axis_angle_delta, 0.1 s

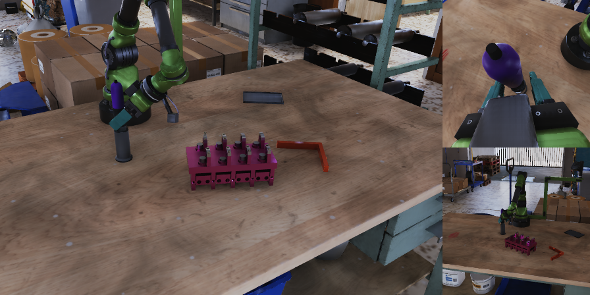R 259 -110 122, -52 -50 -70, -70 72 0, 56. Camera 1270 -463 631, -72 49 -49, 55 84 2

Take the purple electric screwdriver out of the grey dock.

position: 0.0 0.0 0.0; gripper: 1.8
